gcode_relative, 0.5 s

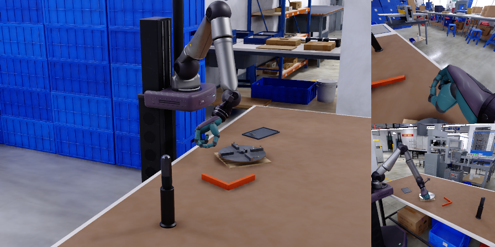R 345 -408 61, 30 -48 -83, -85 -53 0, 0, tips 18 40 106, 19 53 108, 7 44 71, -10 41 63, -21 39 57. Base. Camera 1054 -1987 682, -43 86 -29, 89 45 -1

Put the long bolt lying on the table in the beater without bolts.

G91 G1 X2.5 Y4.3 Z4.8 A-3.3 B-0.9 C11.3 S0.0
